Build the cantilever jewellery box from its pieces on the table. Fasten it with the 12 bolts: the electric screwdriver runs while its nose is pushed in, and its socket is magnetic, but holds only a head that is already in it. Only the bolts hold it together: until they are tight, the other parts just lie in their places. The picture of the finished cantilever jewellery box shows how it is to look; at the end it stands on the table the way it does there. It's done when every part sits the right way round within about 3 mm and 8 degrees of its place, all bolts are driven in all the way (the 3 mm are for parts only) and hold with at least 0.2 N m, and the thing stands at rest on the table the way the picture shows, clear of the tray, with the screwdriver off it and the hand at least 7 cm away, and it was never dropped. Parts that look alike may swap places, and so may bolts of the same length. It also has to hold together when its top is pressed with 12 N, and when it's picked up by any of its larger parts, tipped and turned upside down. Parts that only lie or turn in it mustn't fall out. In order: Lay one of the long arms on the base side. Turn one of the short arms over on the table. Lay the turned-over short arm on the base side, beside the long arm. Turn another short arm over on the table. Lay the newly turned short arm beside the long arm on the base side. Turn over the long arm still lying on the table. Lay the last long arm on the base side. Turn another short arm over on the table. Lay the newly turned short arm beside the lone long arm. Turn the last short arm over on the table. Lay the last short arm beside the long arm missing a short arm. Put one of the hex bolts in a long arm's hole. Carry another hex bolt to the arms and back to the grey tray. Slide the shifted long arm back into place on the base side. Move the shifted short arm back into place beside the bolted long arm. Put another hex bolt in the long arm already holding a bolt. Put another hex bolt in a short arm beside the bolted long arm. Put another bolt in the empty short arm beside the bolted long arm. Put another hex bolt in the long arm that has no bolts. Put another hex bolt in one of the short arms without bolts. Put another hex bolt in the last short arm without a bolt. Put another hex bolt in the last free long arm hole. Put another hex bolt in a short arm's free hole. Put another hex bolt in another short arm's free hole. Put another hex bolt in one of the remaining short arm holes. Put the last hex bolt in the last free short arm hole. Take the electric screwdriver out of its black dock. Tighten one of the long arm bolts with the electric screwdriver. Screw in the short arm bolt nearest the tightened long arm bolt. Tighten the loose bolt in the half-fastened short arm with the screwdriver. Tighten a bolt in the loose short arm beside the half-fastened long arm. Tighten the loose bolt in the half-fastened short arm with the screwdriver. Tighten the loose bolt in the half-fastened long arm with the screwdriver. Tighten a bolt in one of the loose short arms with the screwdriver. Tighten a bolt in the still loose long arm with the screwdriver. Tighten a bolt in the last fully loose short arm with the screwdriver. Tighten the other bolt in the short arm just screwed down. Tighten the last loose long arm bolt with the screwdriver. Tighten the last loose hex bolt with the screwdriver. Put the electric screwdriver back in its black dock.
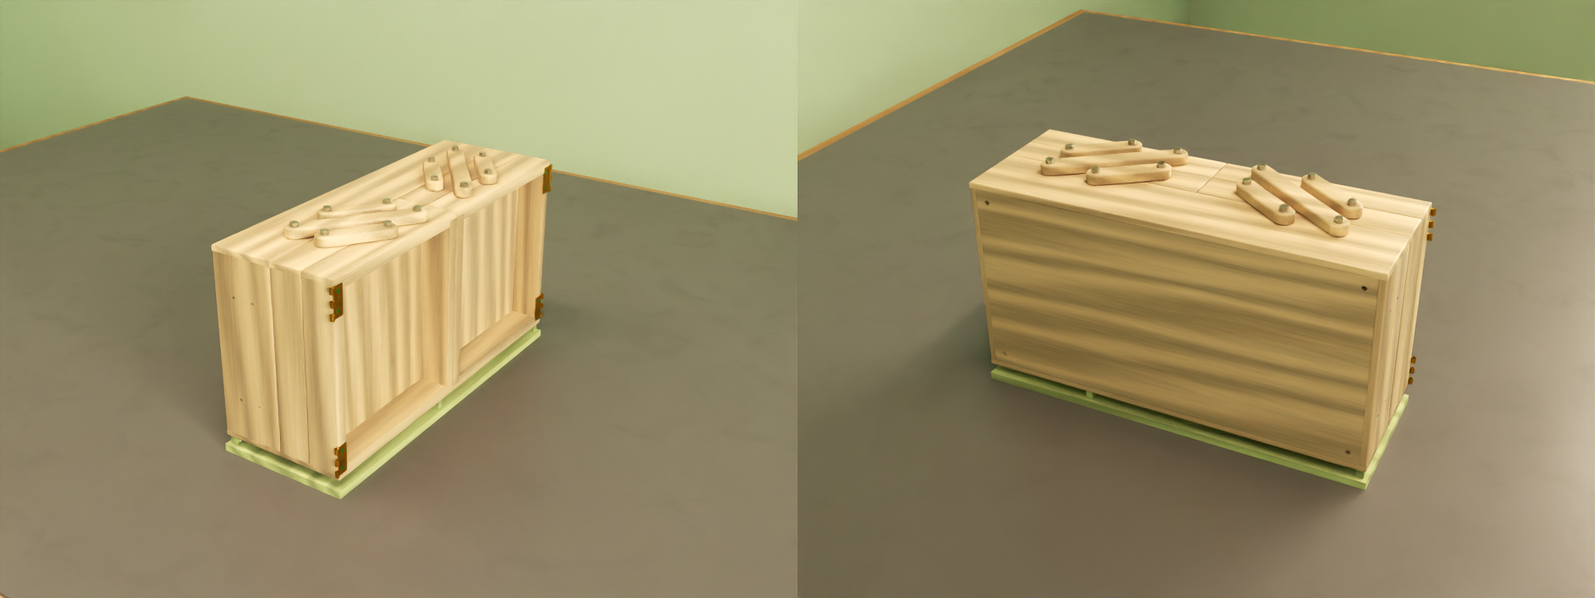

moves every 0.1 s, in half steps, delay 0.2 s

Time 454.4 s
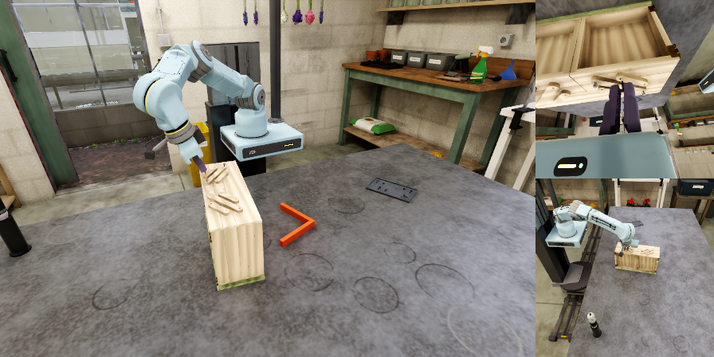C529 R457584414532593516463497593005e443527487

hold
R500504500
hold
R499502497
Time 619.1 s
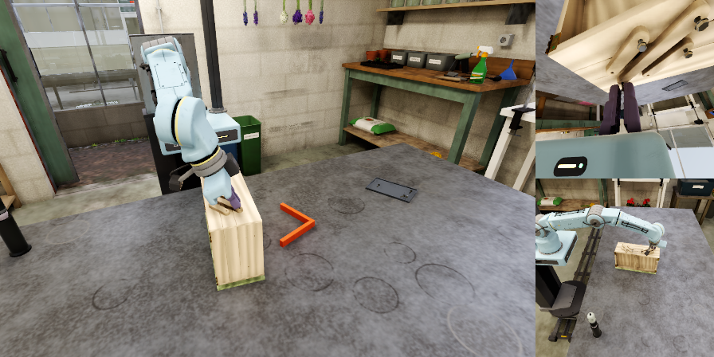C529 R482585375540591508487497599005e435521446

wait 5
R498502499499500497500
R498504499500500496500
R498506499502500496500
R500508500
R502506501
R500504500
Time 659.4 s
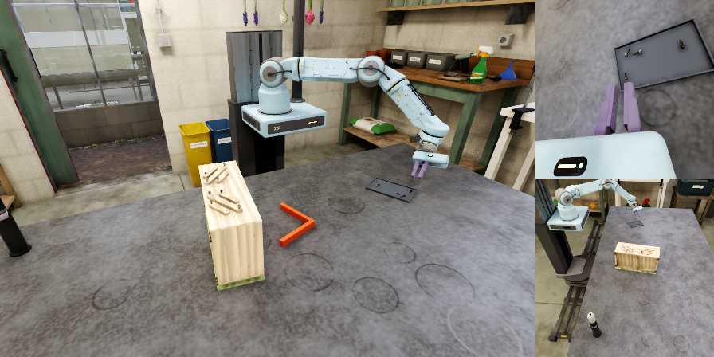C529 R624621463449555434427513568010e602546542

R485528481
R483530480500502500500
R485526481
R486520484
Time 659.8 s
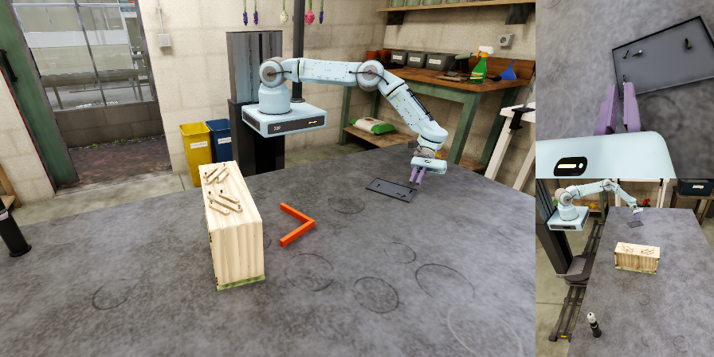C529 R622626460448555435428513568010e600551539

R494512490
R497506496
R498504499
R500502500
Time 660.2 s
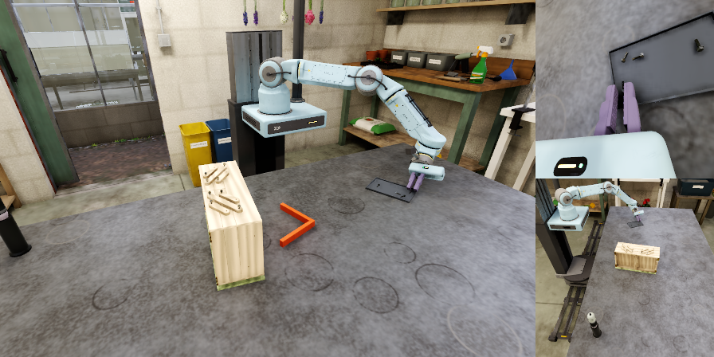C529 R620629457448555435428513569010e599553537

R500502500
hold
R500502500500500500490
hold
hold
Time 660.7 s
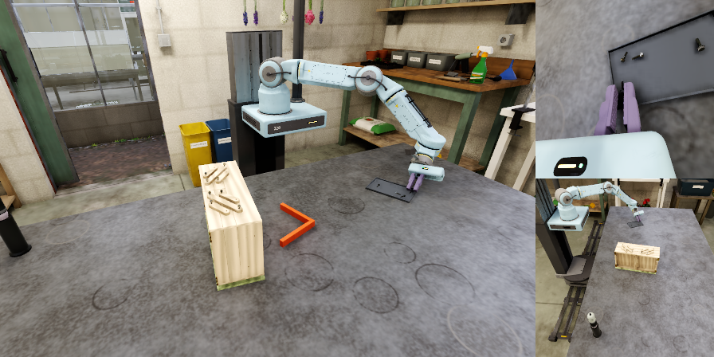C529 R620630457448555435428513569010e599554537

hold
hold
hold
hold
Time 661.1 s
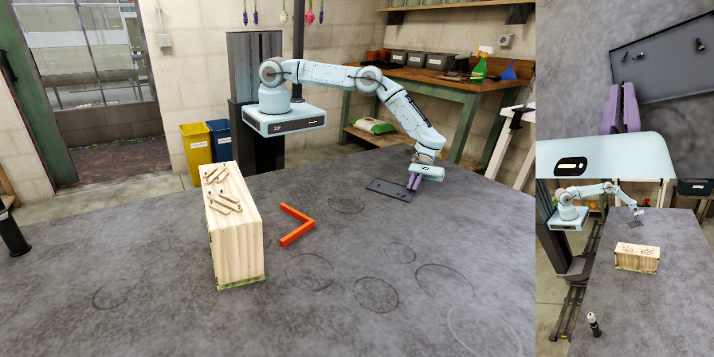C529 R620629457448555435428513569005e599554537

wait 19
R500498500
R500484500
R498466499
R500446500
R499442502
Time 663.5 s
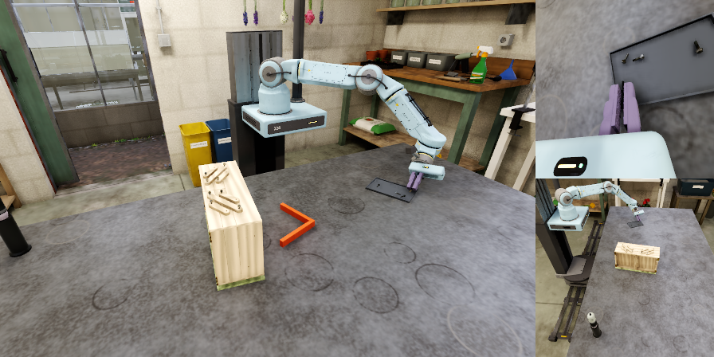C529 R620625457448555435428513569005e600550537

R499452502
R499468502
R500480500
R500490500
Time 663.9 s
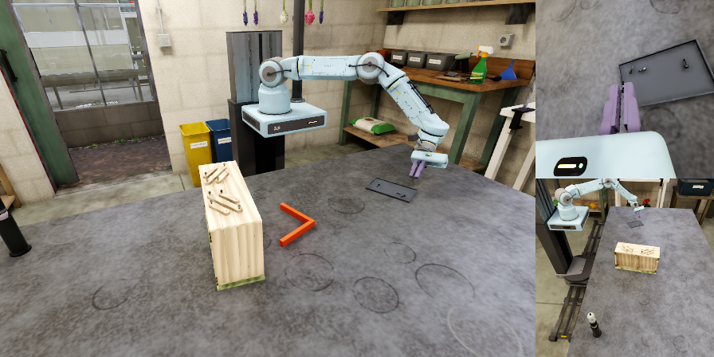C529 R620616458448555435428513569005e600541539

hold
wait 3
B500499500
B500495500
B500487500
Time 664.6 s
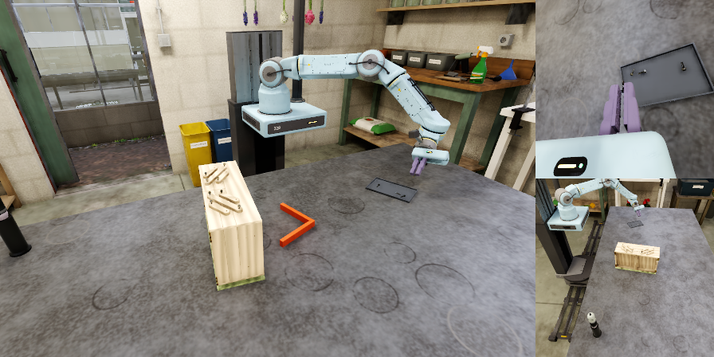C529 R619615458448555435428513569005e600540539

R498498499 B499477500
B499468500
B500460500
B500453500
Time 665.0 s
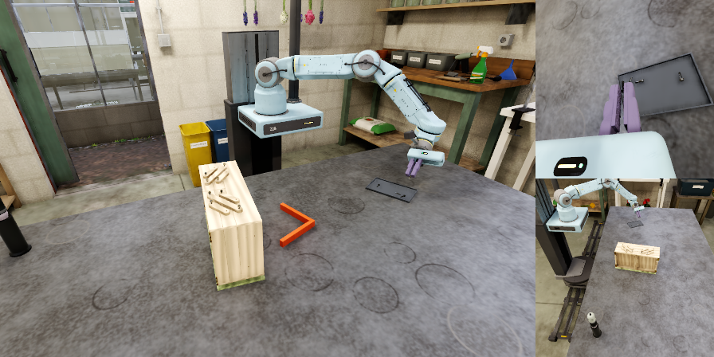C529 R611614454448555435428513569005e592540536

B500447500
B499442500
B499438500
B500435500
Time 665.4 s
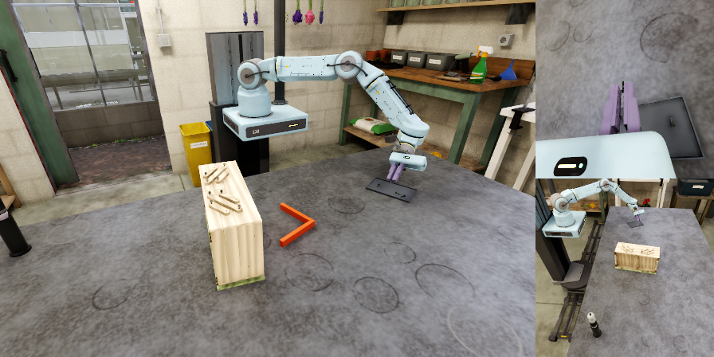C529 R587614444448555435428513569005e571540527

B500433500
B499433500
B499434500
B500435500
